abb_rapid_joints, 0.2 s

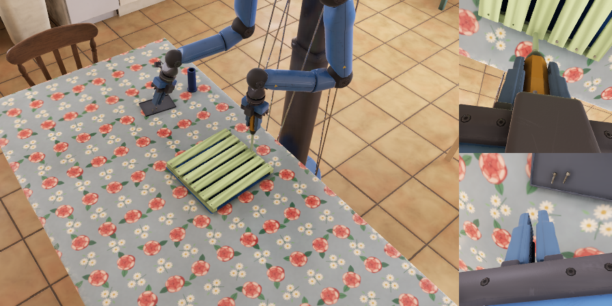R joints 10 -6 90 -3 -61 -106, 474 -296 93, 39 -12 -91, -92 -15 -37, 10. L joints -22 -21 124 0 -103 37, 286 134 190, 0 0 -100, 26 -97 0, 29. Torso joints 826. Base. Camera 1132 1090 1414, -41 -54 -74, -81 59 2
T_ROB_R: MoveAbsJ [9.8,-5.5,89.9,-3.1,-61.0,-106.2], vmax, fine, tool0;
T_ROB_R: g_MoveTo 9.7;
T_ROB_L: MoveAbsJ [-21.9,-20.9,124.0,-0.2,-103.4,37.1], vmax, fine, tool0;
T_ROB_L: g_MoveTo 28.6;
Set_torso [825.9];
Set_base [0.0,0.0,0.0];

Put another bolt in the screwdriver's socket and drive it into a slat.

T_ROB_R: MoveAbsJ [16.7,0.6,83.2,7.0,-69.6,-105.9], vmax, fine, tool0;
T_ROB_R: g_MoveTo 9.8;
T_ROB_L: MoveAbsJ [-21.6,-21.3,124.4,0.0,-103.2,36.8], vmax, fine, tool0;
T_ROB_L: g_MoveTo 0.3;
Set_base [-0.1,0.0,0.0];
